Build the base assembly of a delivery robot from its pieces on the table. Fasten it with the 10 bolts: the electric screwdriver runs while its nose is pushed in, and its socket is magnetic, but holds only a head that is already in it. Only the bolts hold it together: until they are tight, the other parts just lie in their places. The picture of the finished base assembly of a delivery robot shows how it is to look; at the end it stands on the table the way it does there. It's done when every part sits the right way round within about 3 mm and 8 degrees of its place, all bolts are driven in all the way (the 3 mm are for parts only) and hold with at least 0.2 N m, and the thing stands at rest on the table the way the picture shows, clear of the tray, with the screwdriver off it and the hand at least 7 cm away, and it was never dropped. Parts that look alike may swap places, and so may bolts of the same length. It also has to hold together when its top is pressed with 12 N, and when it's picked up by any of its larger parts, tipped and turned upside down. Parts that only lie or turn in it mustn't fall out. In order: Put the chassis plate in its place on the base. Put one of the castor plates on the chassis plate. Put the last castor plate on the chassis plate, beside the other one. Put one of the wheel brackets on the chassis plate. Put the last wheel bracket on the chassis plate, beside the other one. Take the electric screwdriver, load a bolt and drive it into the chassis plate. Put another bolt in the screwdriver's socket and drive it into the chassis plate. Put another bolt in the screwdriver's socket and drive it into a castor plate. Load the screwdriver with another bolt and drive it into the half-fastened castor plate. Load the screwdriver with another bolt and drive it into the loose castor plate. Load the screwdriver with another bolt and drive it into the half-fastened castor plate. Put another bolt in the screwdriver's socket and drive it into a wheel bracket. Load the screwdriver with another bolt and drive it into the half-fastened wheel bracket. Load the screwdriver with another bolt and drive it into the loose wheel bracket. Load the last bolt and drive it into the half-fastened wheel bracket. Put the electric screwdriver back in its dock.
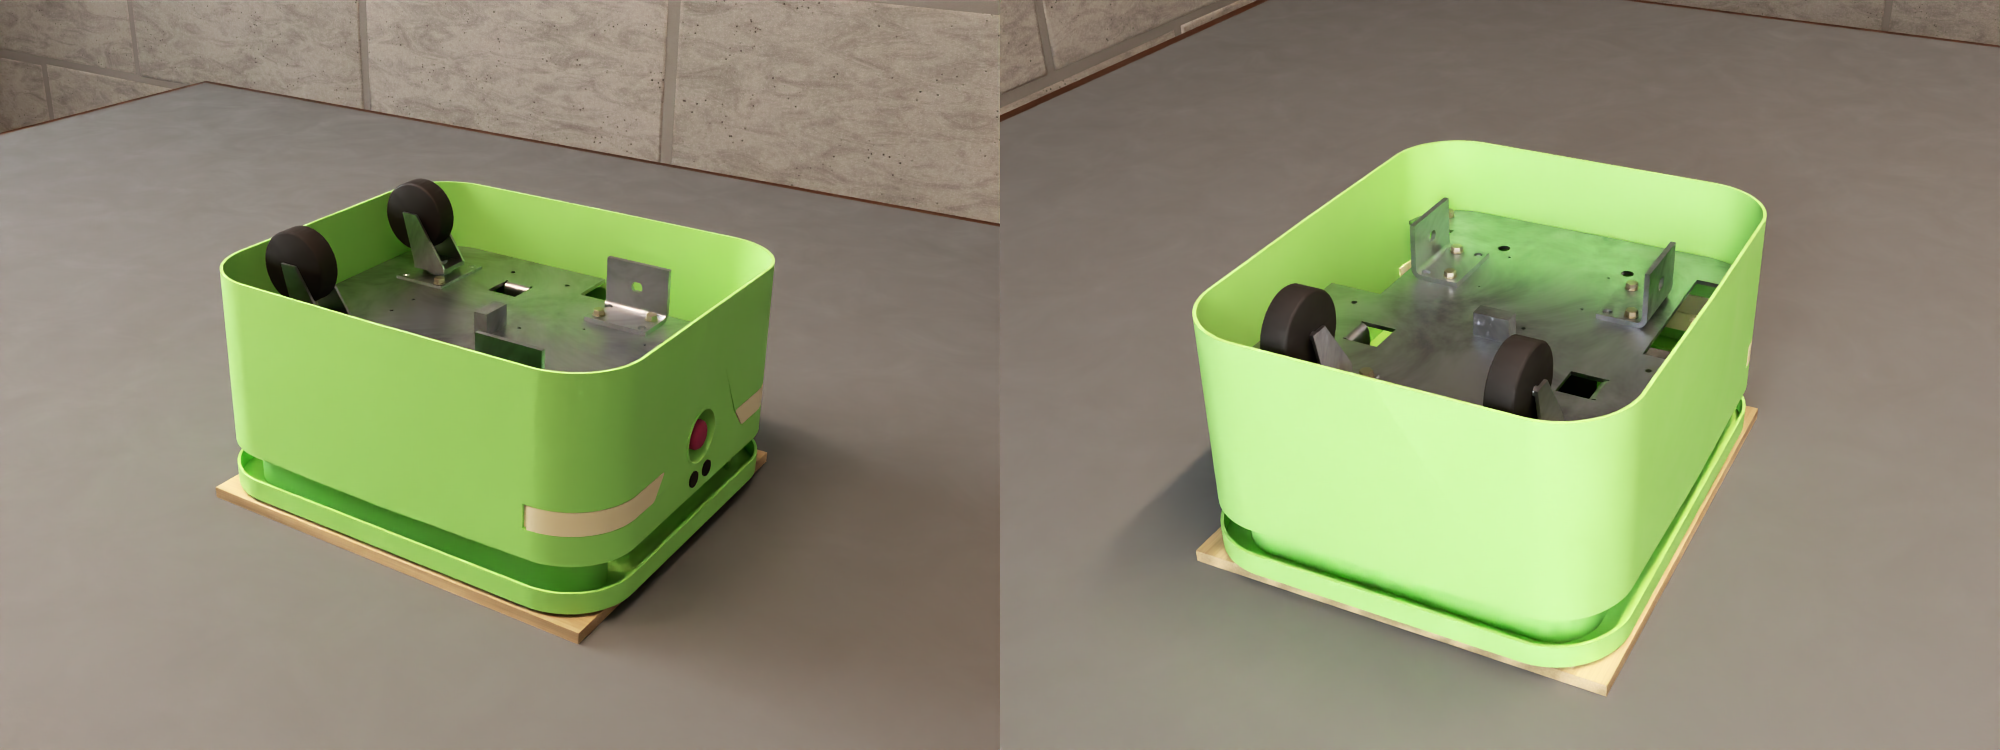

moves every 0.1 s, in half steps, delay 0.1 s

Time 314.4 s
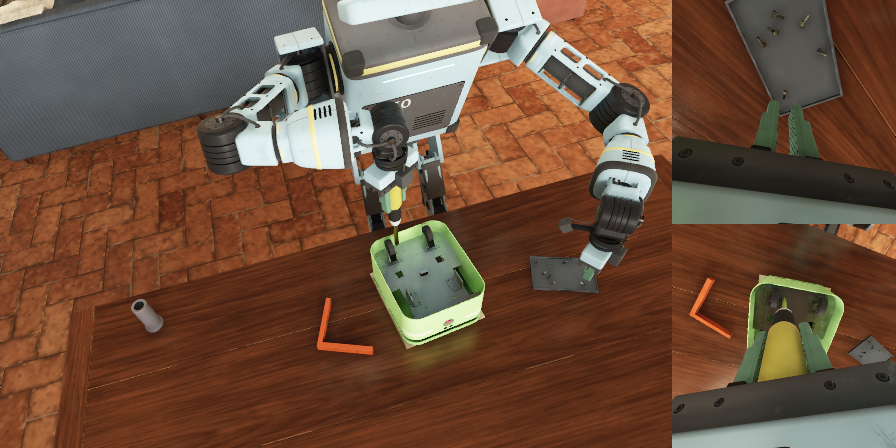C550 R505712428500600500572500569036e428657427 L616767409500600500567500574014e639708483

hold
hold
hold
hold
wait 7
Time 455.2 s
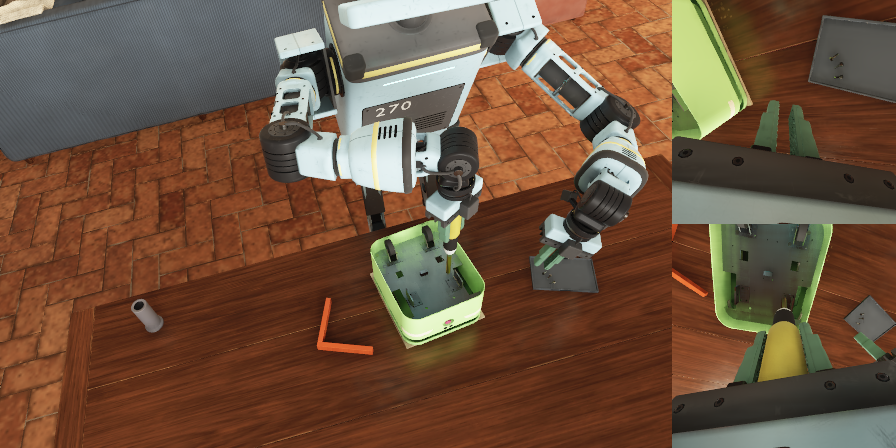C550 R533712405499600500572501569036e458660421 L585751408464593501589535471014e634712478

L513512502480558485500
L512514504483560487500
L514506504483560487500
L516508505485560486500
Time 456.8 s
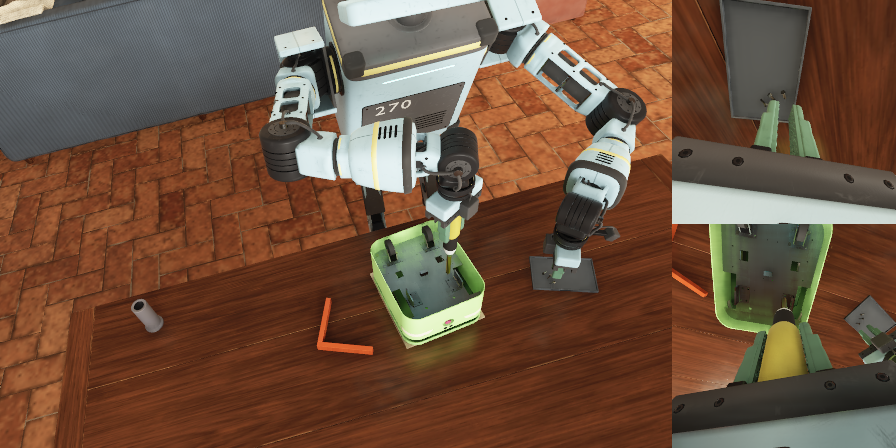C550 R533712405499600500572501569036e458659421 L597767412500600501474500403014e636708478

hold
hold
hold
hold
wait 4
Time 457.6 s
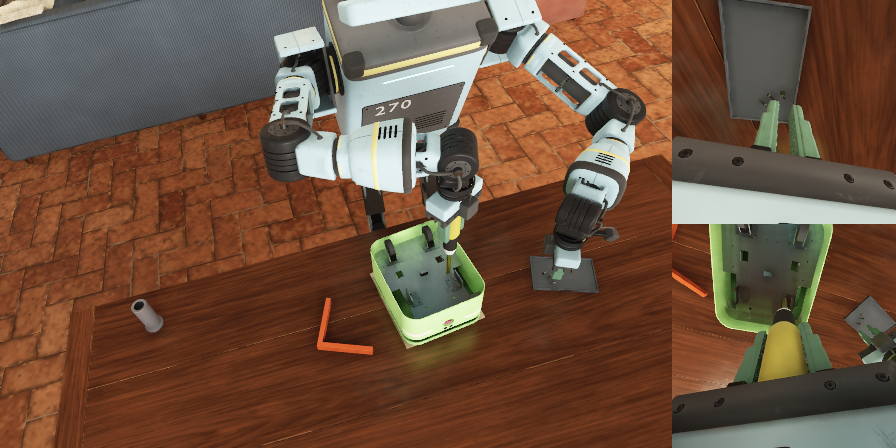C550 R533712405499600500572501569036e458659421 L597767412500600500475500403014e636708478

hold
hold
hold
hold
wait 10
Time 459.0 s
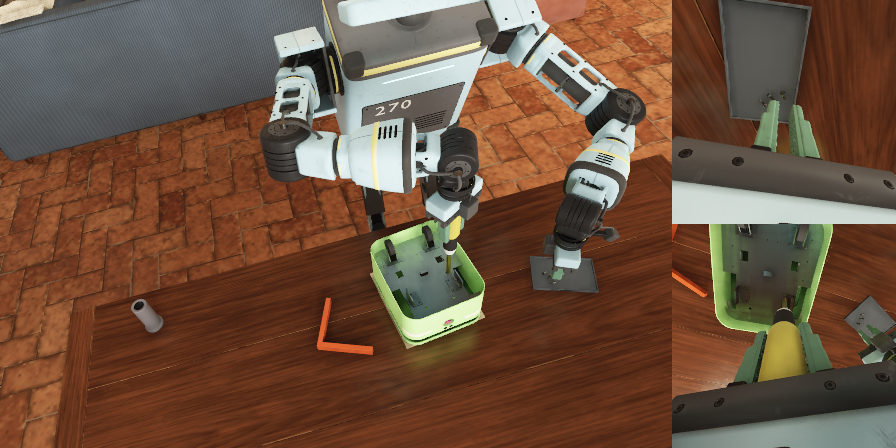C550 R533712405499600500572501569036e458659421 L597767412500600500475500403014e636708478

hold
hold
hold
hold
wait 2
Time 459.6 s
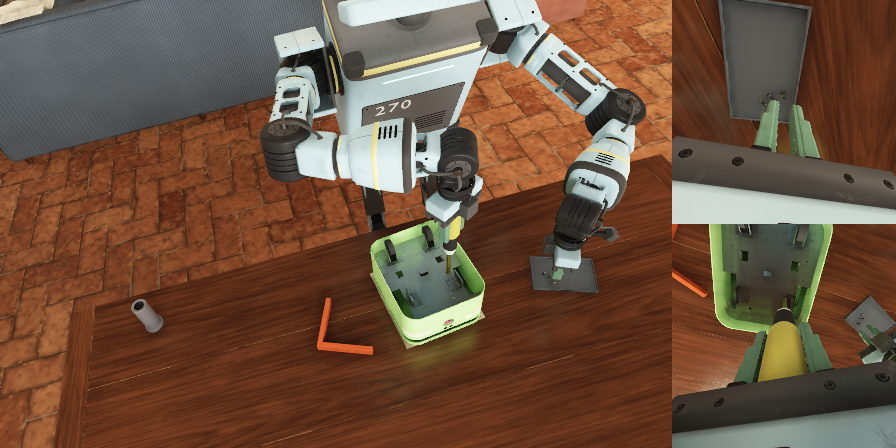C550 R533712405499600500572501569036e458659421 L597767412500600500475500403014e636708478

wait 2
L501500502500500500497
R503506501 L501506502500490500500
R504516501 L503512501500476500500
R503520501 L505516503500468500500
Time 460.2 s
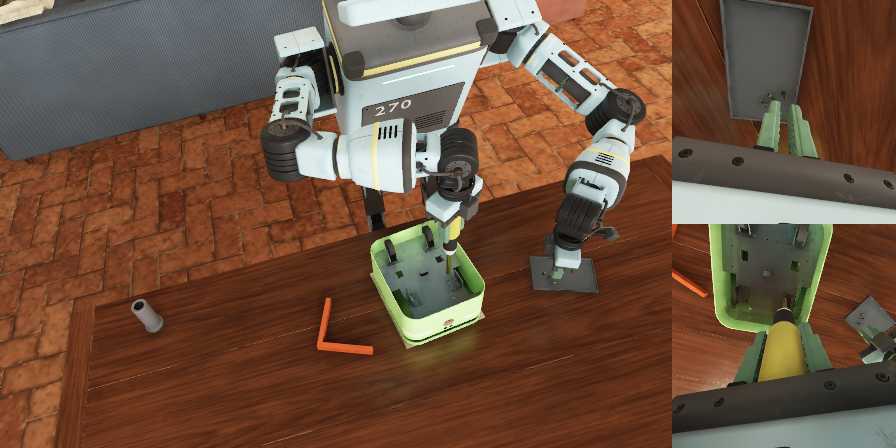C550 R533712405499600500572501569036e458659421 L597768412500600500478500403011e636708479

R502516499 L507518502500466500500
R500512500 L509520501500464500500
R500510500 L507520502500464500500
R500508500 L504520501500468500500
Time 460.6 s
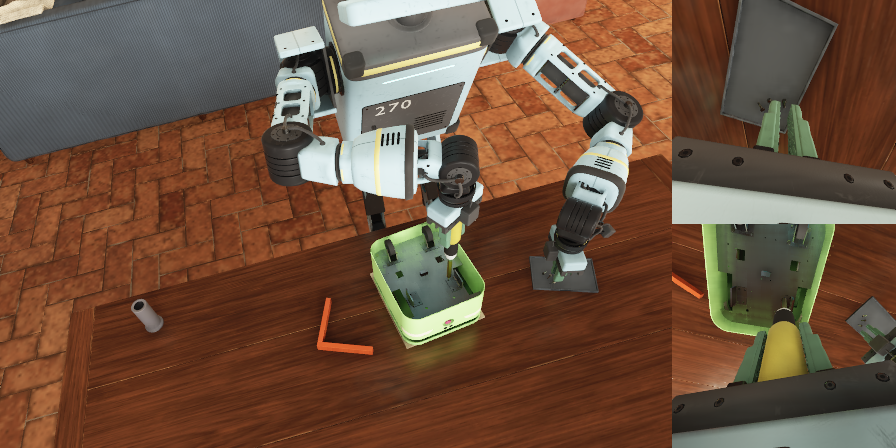C550 R533717405499600500572500569036e458662420 L599772412500600500503501400011e636711480

R500508500 L504524501500472500500
L504524501500482500500
L503522501
L501514502498498501500
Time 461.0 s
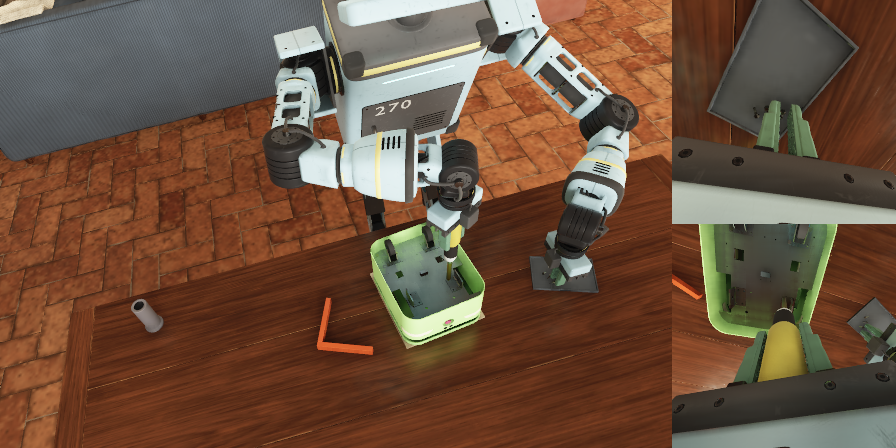C550 R533719405499600500572501569036e458663420 L600777412499600501523501403011e635714481

L500508500
L500502500
hold
L500502500500500500496
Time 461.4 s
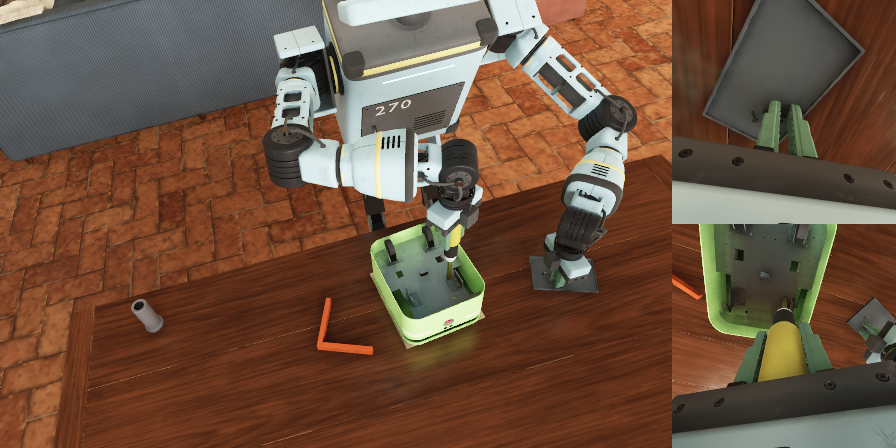C550 R533718405499600500572501569036e458663420 L600779412499600500524500403011e634715481

hold
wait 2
L503502501
L509502501
L516502503
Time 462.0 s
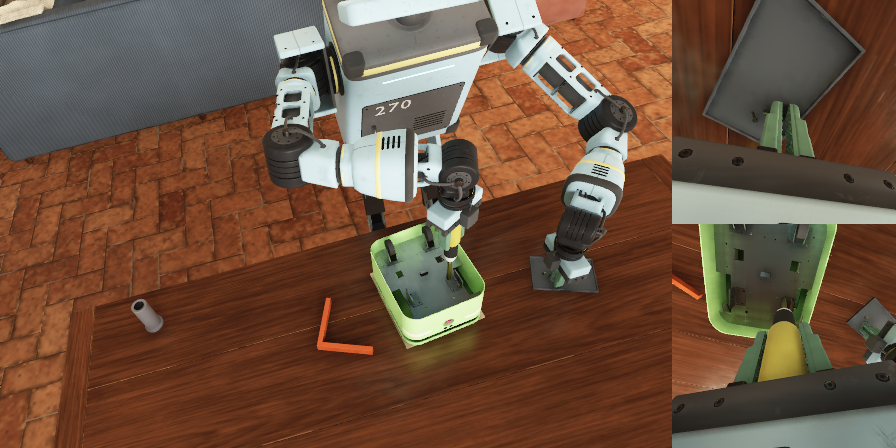C550 R533719405499600500572501569036e458663420 L600779412499600500525500403006e634715481

L518502505
L518502505
L518502505
L518502505
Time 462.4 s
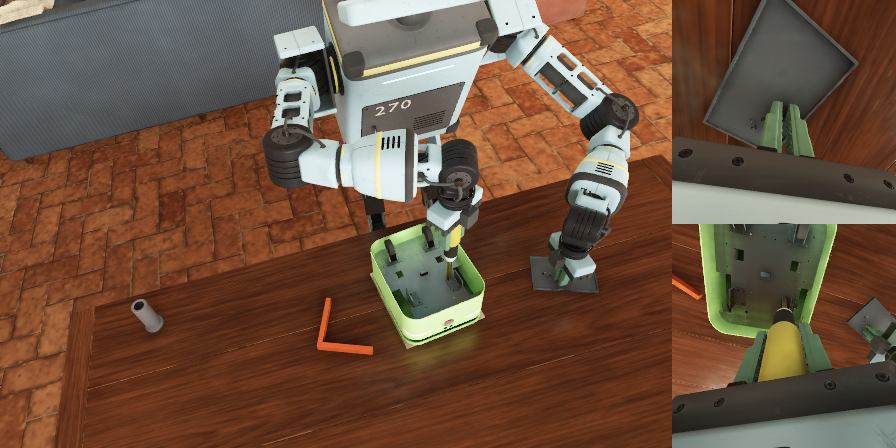C550 R533718405499600500572501569036e458663420 L603779413499600500525500403006e636714483

L518502505
L514502504
L511502503
L507502502499500498503e504492499
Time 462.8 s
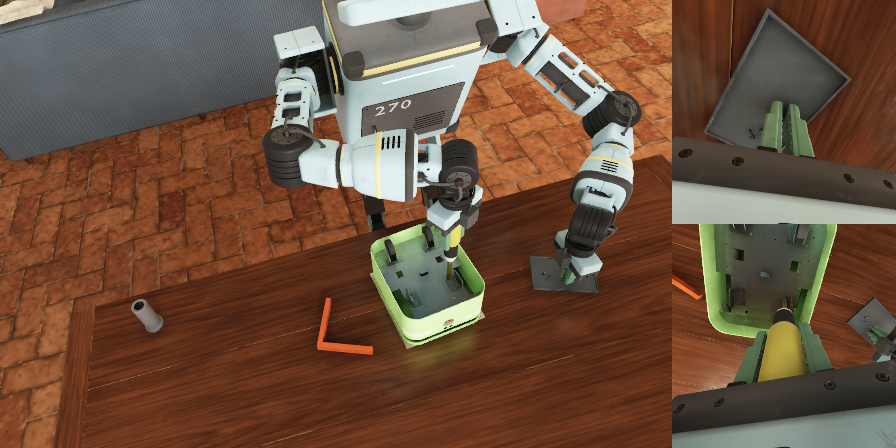C550 R533719405499600500572501569036e458663420 L607779414499600500525500403006e638714485

hold
L500502500
L493502498
L487502498
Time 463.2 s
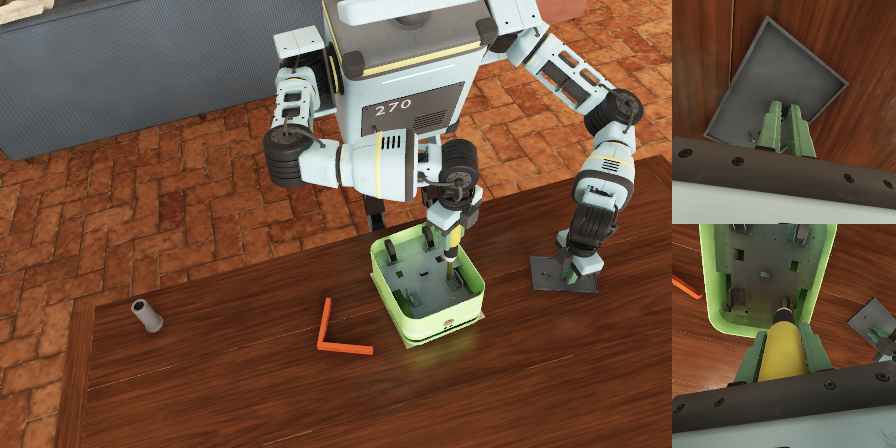C550 R533719405499600500572501569036e458663420 L607779414500600500525500403009e638713485

L482502495501502502500
L480502496
L480502496
L484502497
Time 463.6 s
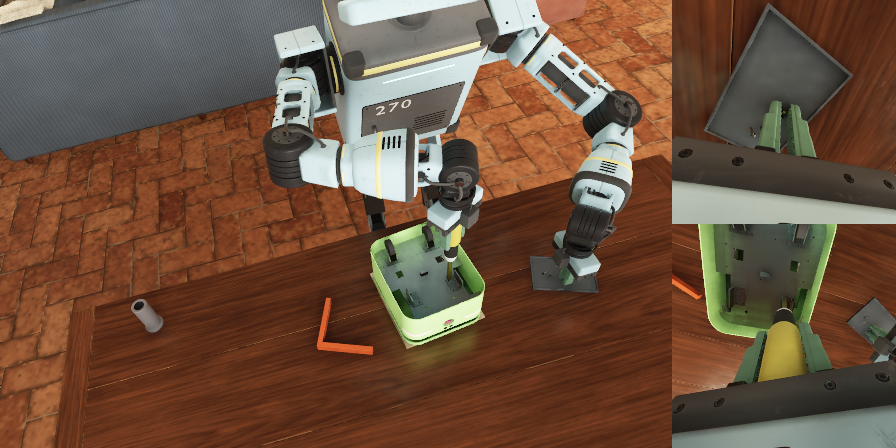C550 R533719405499600500572501569036e458663420 L605779414500600500524500403009e637713483

L489504497
L493504498500500500491
hold
hold
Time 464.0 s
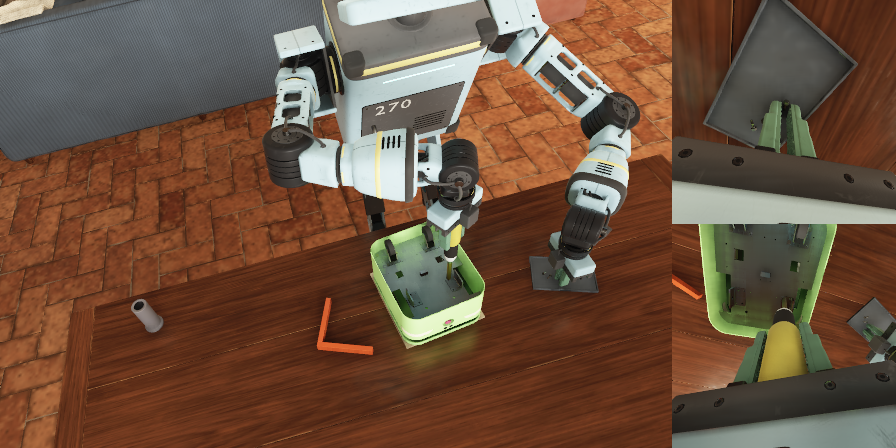C550 R533718405499600500572501569036e458663420 L603779413500600500524500403005e636714482

hold
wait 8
R500500500
R501504496
R501508496
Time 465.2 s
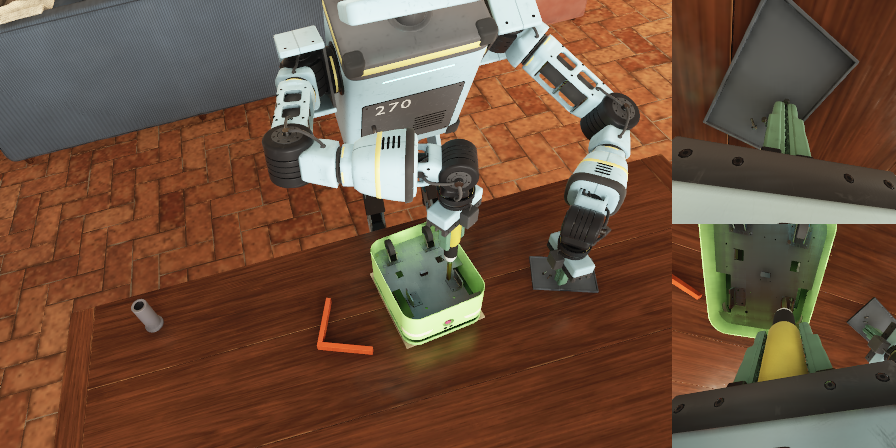C550 R533719405499600500572501569036e458663420 L602779413500600500524500403002e636714482

R499506504
R499502509
R500504500
R502502493
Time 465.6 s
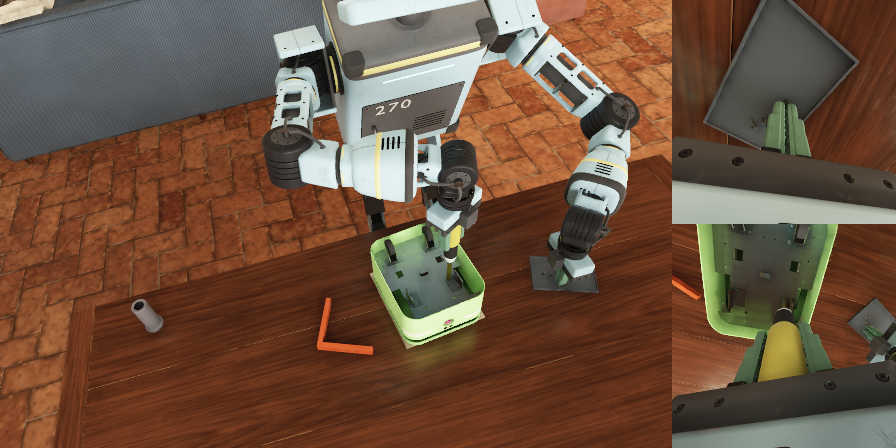C550 R533720405499600499572501569036e458663420 L602779413500600500524500403002e636714482

R501502496
R501502502
R501506502
R500510500
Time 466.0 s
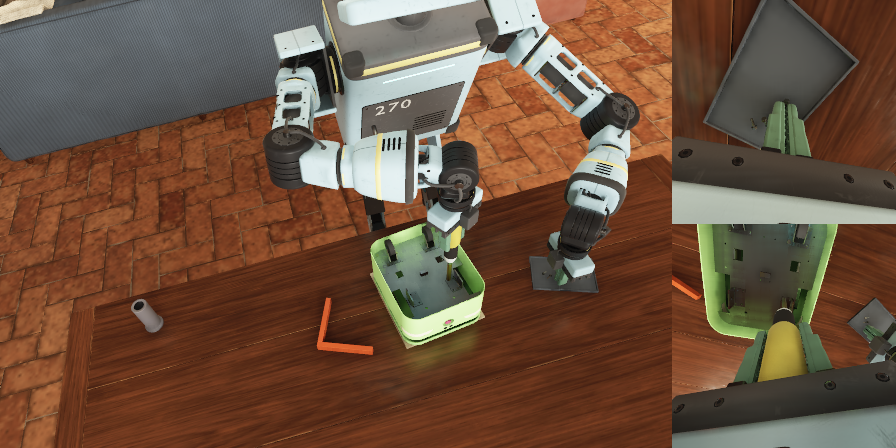C550 R533720405499600500572501569036e458664420 L602779413500600500524500403002e636714482

R499512498
R500512500
hold
hold
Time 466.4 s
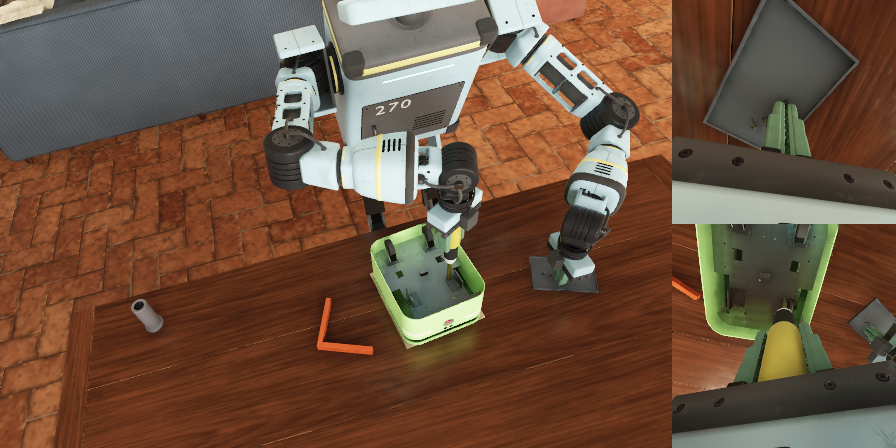C550 R533721405499600500572501569036e458664420 L602779413500600500524500403002e636714482

hold
R499510498
R501510497500502500500
hold
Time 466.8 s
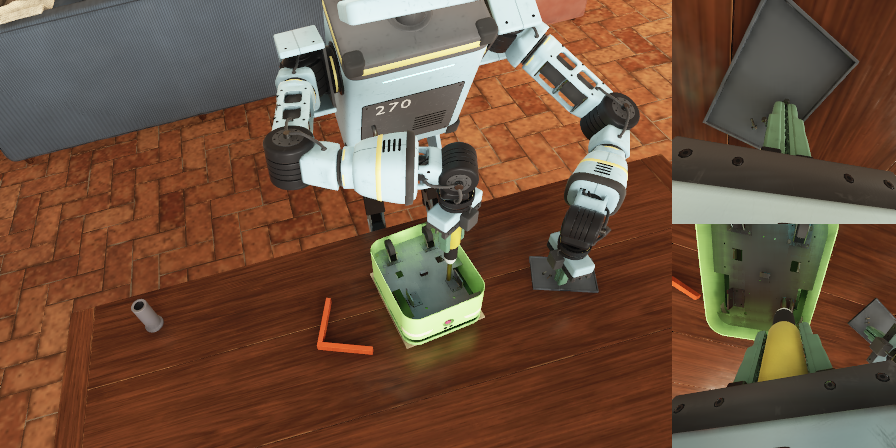C550 R533721405499600500572501569036e458664420 L602779413500600500524500403002e636714482

hold
R502510499
hold
R501508502
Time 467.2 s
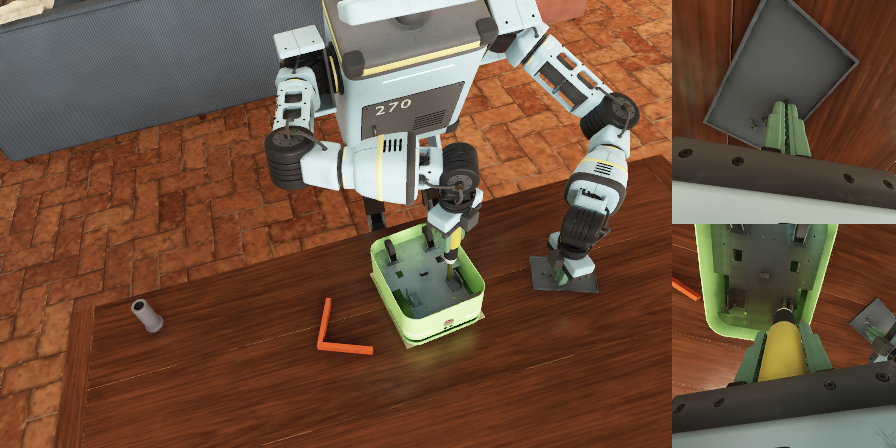C550 R534721405499600500573501568036e459664420 L602779413500600500524500403002e636714482

R498508501
R496510499
R497510497502502499500
R499508496
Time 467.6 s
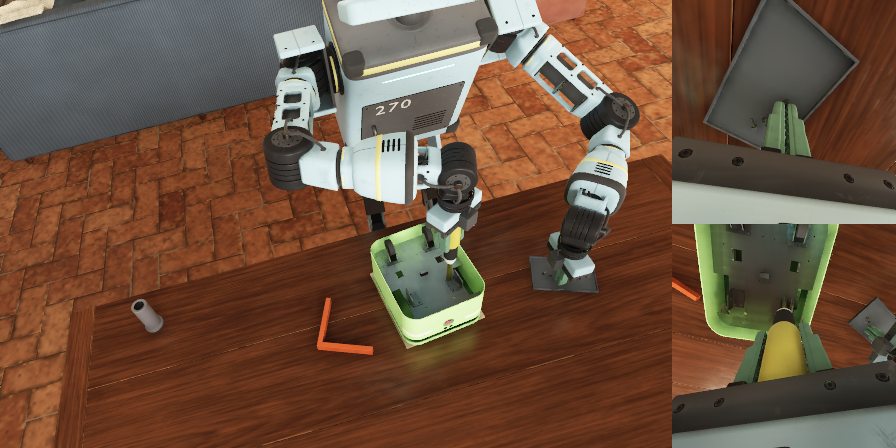C550 R533721405500600499573501568036e458664420 L602779413500600500524500403002e636714482

R501508496
R503510497
R504510499
R503510501
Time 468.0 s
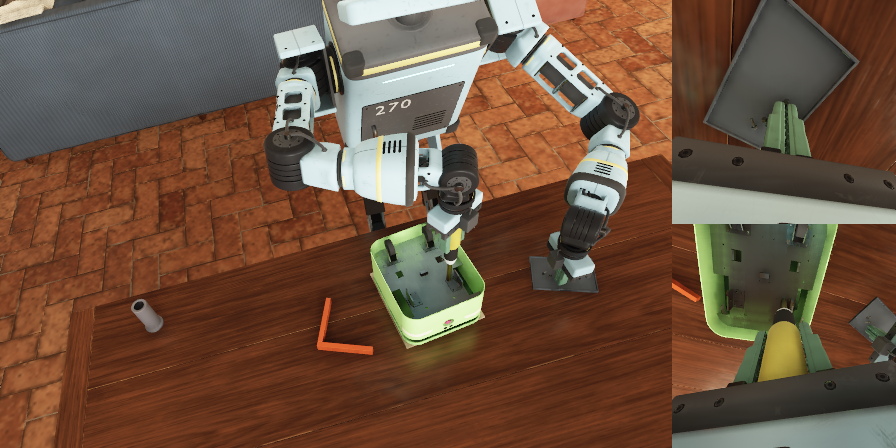C550 R534721405499600500574501568036e458665420 L602779413500600500524500403002e636714482

R501510502
R499510503
R498508501500502500500
R497508499
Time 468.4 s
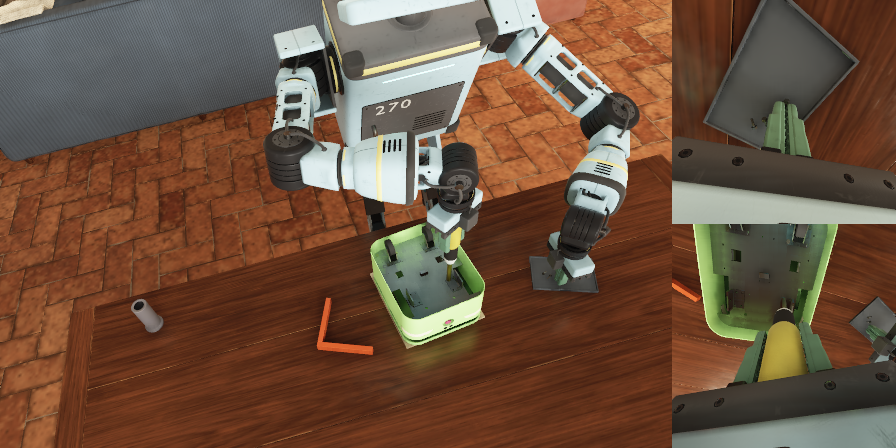C550 R533721405499600499574501568036e458664420 L602779413500600500524500403002e636714482

R497510497
hold
R499508498
hold
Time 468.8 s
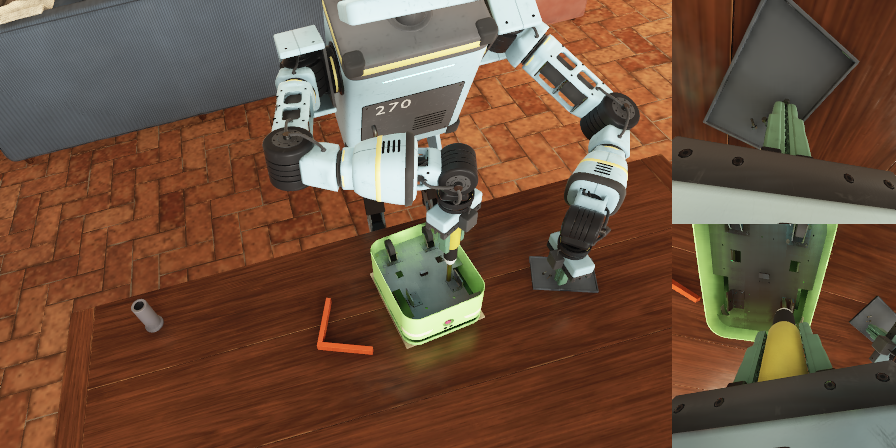C550 R533721405499600500574501567036e458665420 L602779413500600500524500403002e636714482

R499510498500502500500
R499510498
hold
hold
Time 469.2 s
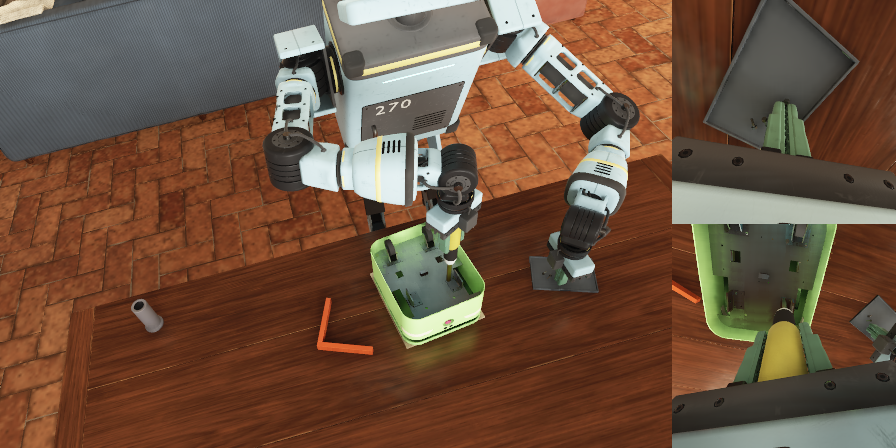C550 R533721405499600500575501567036e458665420 L602779413500600500524500403002e636714482

hold
hold
R499498498500500500500 L500500500
R499498498500500500500
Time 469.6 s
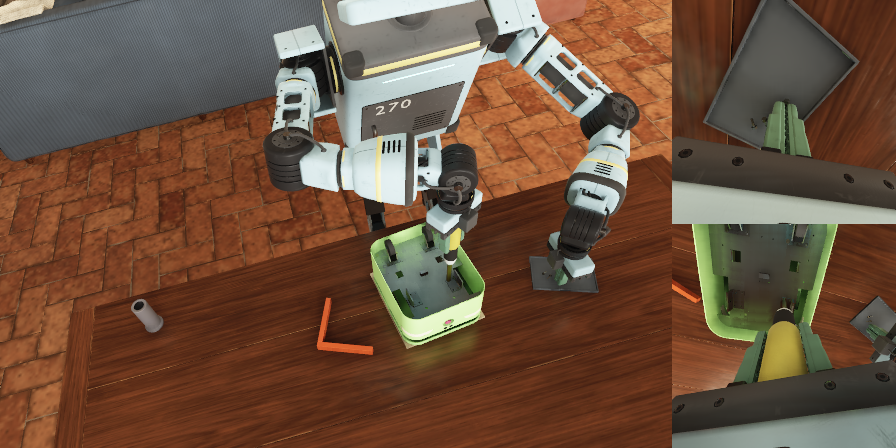C550 R533721405499600500574501567036e458665420 L602779413500600500524500403002e636714482

hold
hold
hold
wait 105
R500498500 L499486498
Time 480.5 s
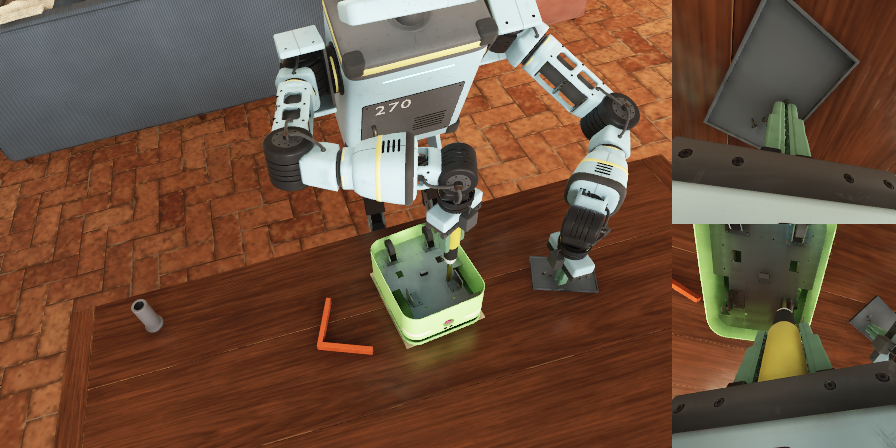C550 R533721405499600500574501567036e458664420 L602779413500600500524500403002e636714482

R500492500 L497468499500498500500
R500486500 L491456497499484504500
R500478500 L482454495501468508500
R500474500 L477462495502454514500
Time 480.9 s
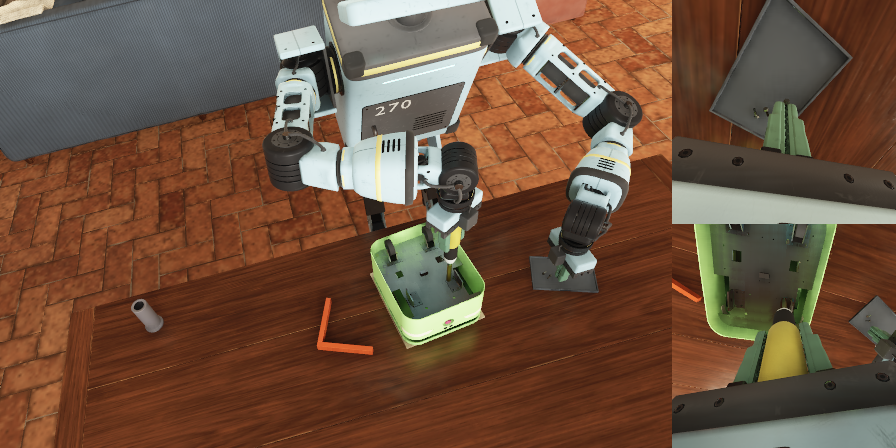C550 R533720405499600500574501567036e458664420 L601773413498600500529500404002e637712482

R500478500 L475474495503446516500
R500474500 L476484497506442517500
R500470500 L477486495507442516500
R500468500 L478488497510442518500
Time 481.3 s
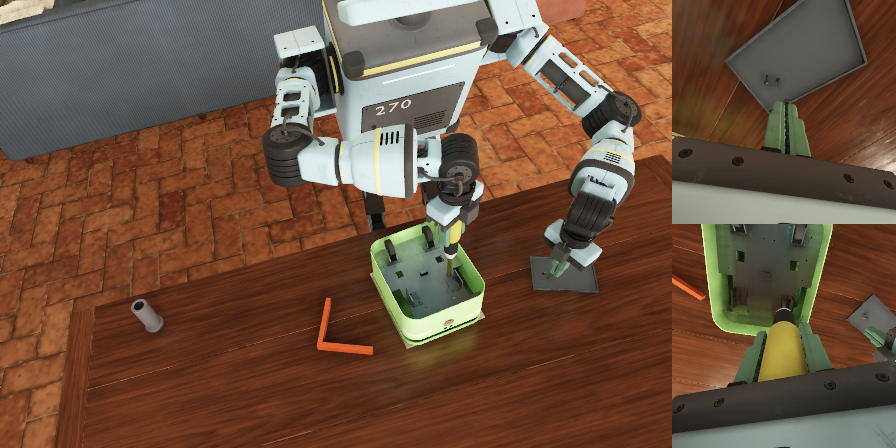C550 R533715405499600500574501567036e458662420 L596766411487599499563507423002e636713482

R500466500 L477488495510442518500
R500464500 L477490495512444517500e497506503
R500464500 L478490497514444517500
R503466501500500494500 L480490496516444518500
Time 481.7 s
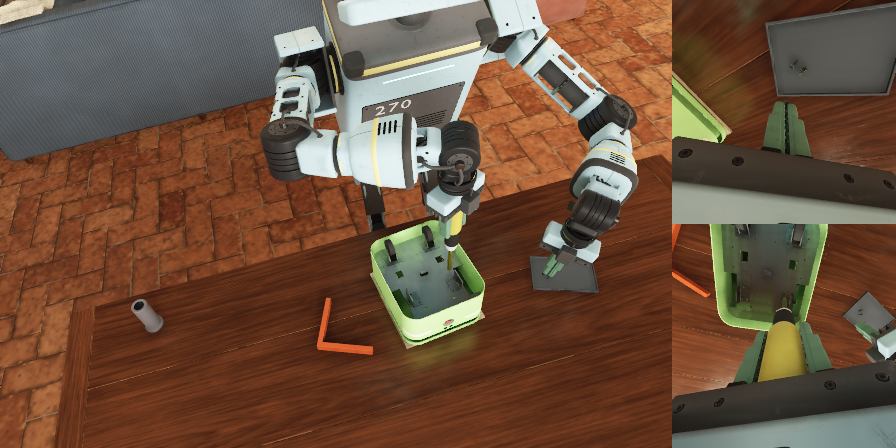C550 R533707405499600500574501567036e458658421 L592764410475597498588522458002e635715482

R506470500501500485500 L480492496518444517500
R511478496501500479500 L480490496520444517500
R515488495501498479500e477504501 L480488496520446517500
R518498496499498479500 L480488496523448518500
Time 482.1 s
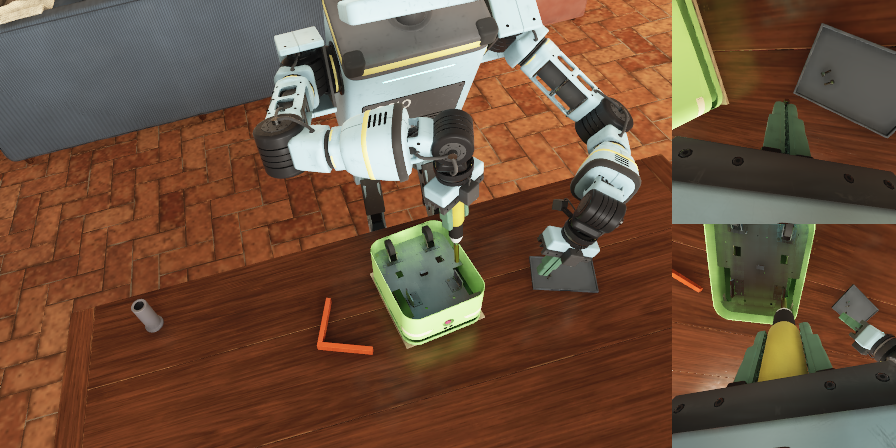C550 R535701404509600500574493567036e455658421 L587761409463593498593537502002e633718483

R520504496499500477500 L482490495525448519500
R518512496501500477500 L480492496527448519500
R516508497501498477500 L479488494526448517500
R514508498501498479500 L478488497529450518500
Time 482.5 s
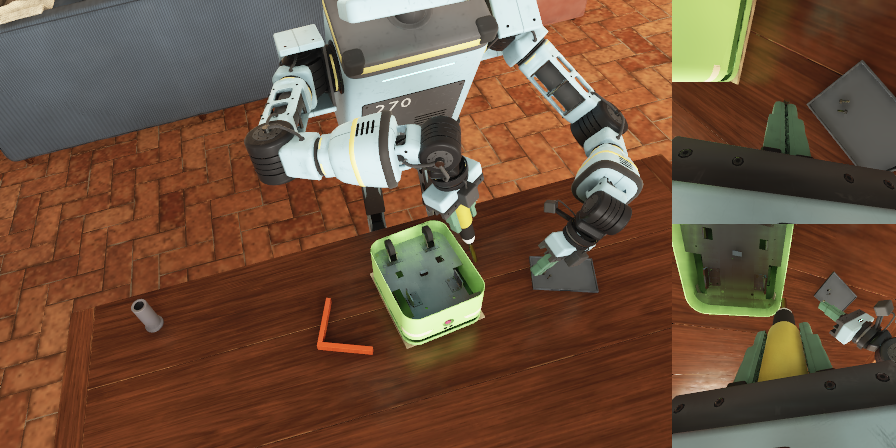C550 R539702404526597501571480568036e450661421 L583759408451587497577545545002e631720483

R516510497501498479500 L480488496531452517500e497510499
R518512496499498479500e479526499 L480488496533452519500
R516514497500500481500 L479488494535452518500
R514510498499500485500 L477484495535454518500
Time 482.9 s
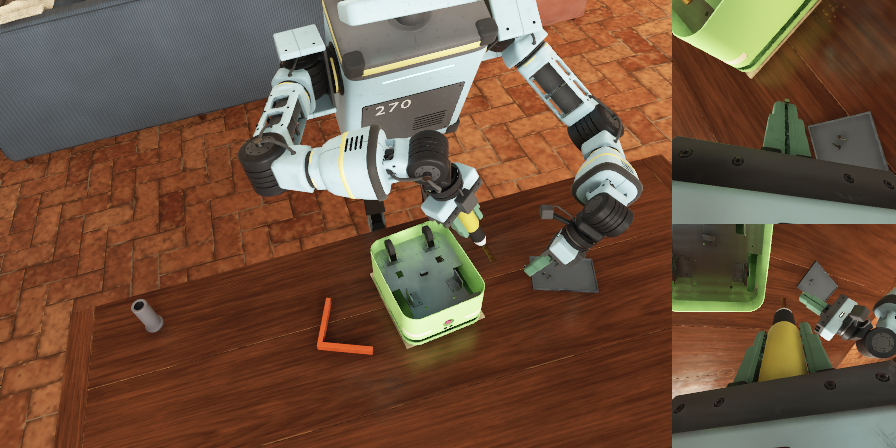C550 R543705403541591502566469569036e446668420 L578756407441580496548539579002e630722483

R512514498501500489500 L475486495537456517500
R510514499 L473488494538458519500
R508512499 L472484492537460517500
R506510500 L475484495530468513500
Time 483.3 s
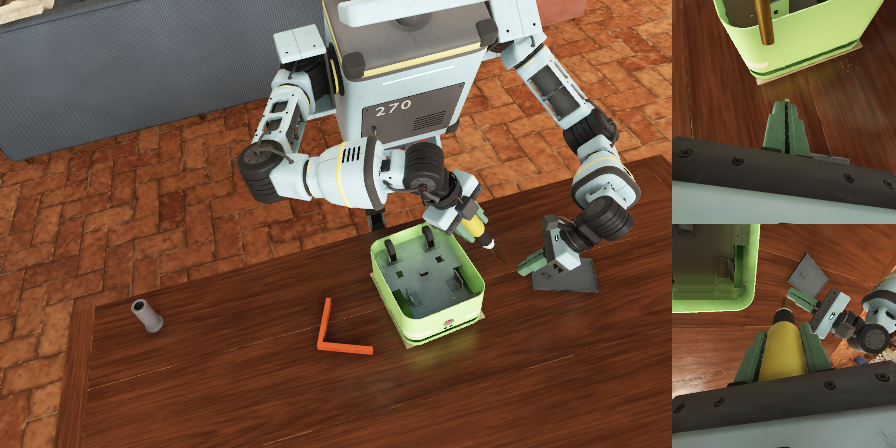C550 R546709402549587503563463568036e445672420 L573753406431572496513518598002e627725483

R506510500 L478488497522478510500
R506508500 L487494498513488506500
R504506501
R503502501499500498500
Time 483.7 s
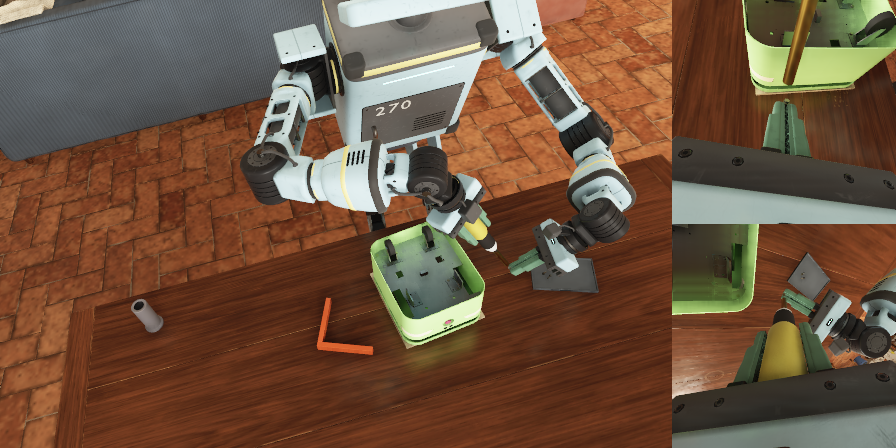C550 R547711402548587502563463568036e446673420 L568751405426567495494500600002e625726482

hold
hold
hold
hold
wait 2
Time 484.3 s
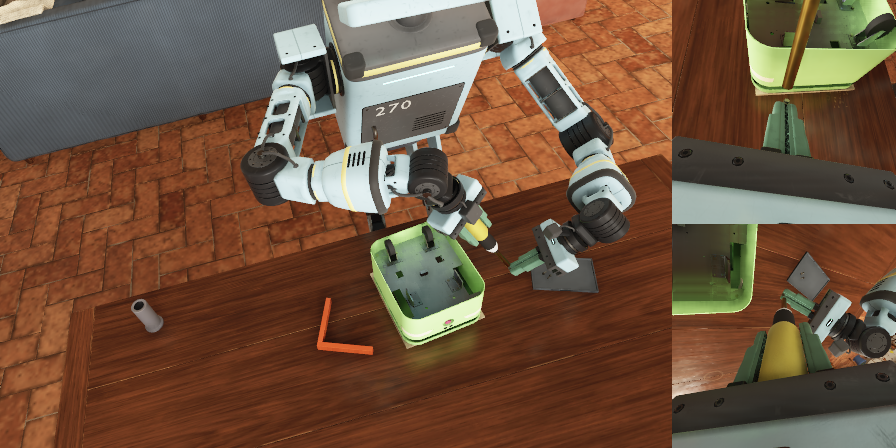C550 R547711402549587502563463568036e446673420 L568751405426567495494500600002e625726482

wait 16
L500498500
L501494497
L502488493
L498484494
L492484496
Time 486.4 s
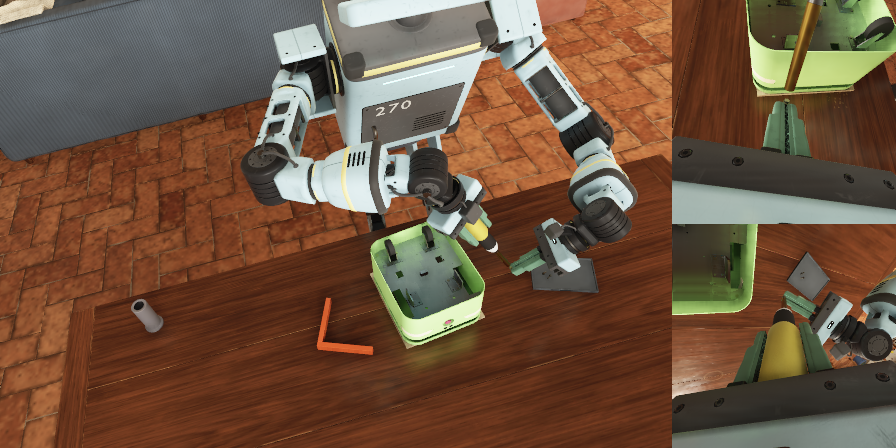C550 R547711402549587502563463568036e446673420 L569749404426567495494500600002e625725481

L491486499
L496490501
L498492501
L498494501
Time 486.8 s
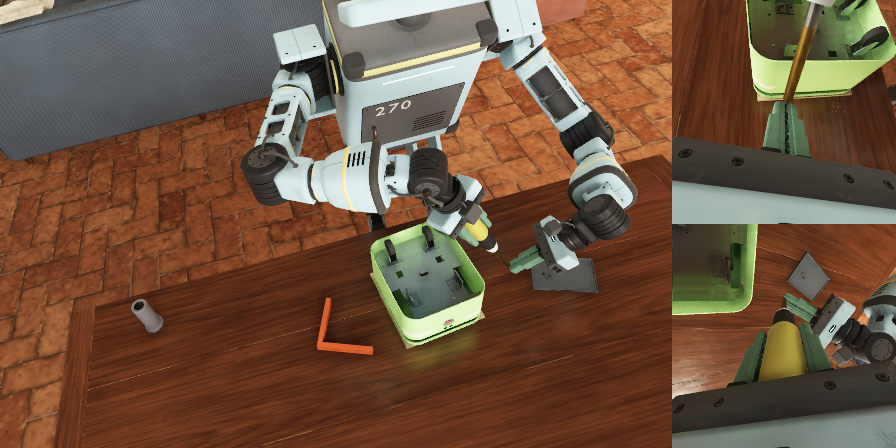C550 R547711402549587502563463568036e446673420 L567746404426567495494501600002e625725480

L494496502
R500500500 L493498504500500500500
L496498499
L500498494
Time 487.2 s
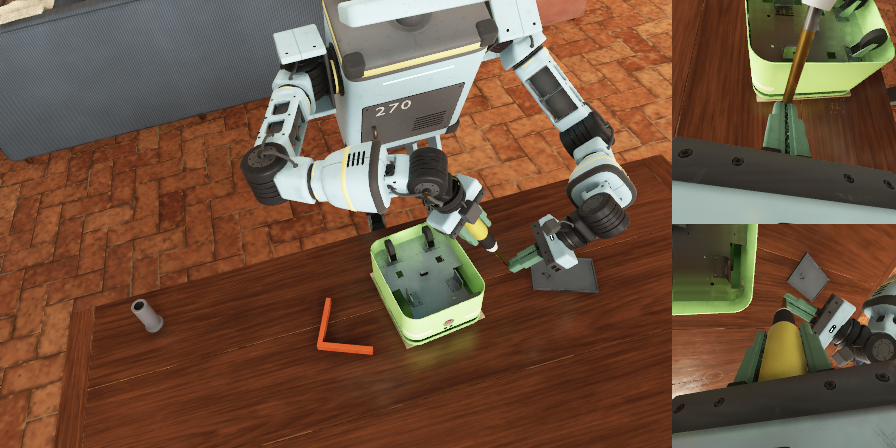C550 R547711403549587503563463568036e446673420 L567746404426567495494500600002e625724480

L503496497
L504494505
L499496504
L494500500
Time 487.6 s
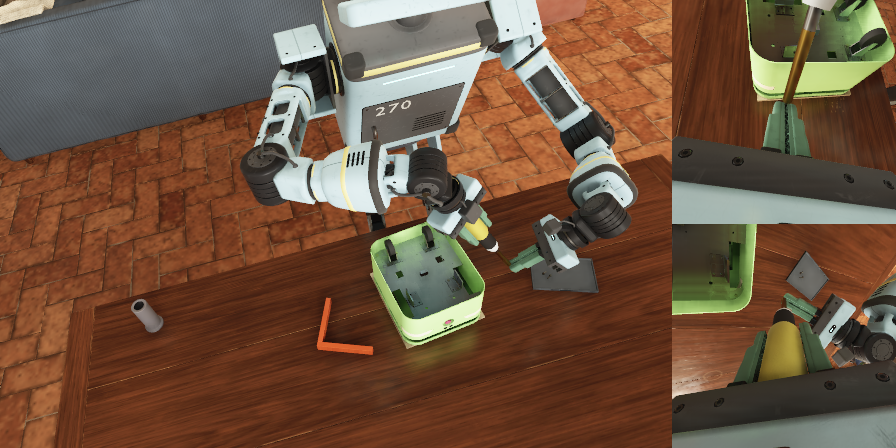C550 R547711403550587503562462568036e446673420 L567745404426567495494500600002e625724480

L493498498
L497494499
L498490501
L496488499
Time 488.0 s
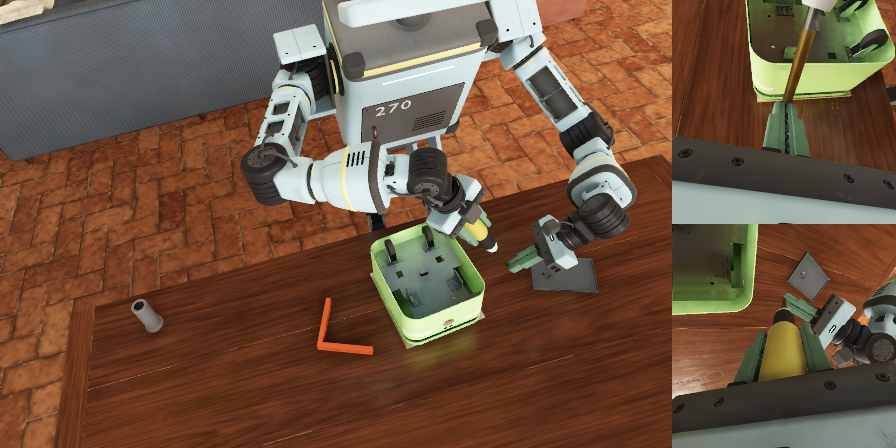C550 R547711402549587502563463568036e446673420 L567746404426567495494500600002e625724480

L494488500
hold
L496492499
hold
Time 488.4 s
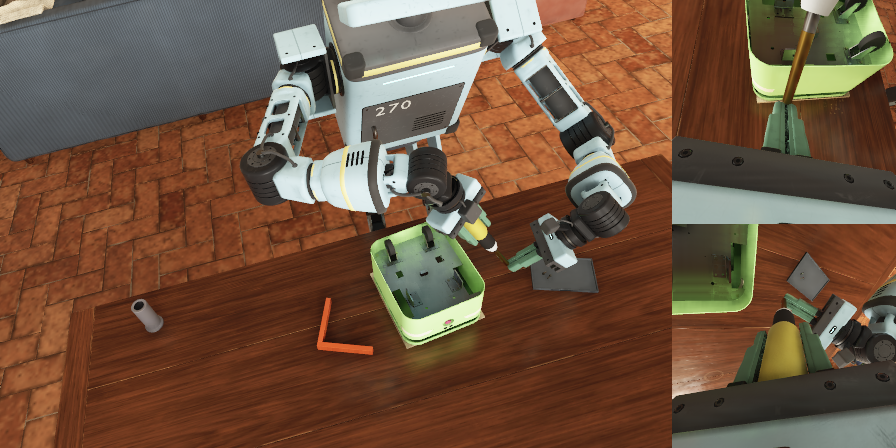C550 R547711402549587503563463568036e446673420 L566745404427568495494500600001e625724479

L500496500
L502502499
L502504499
hold
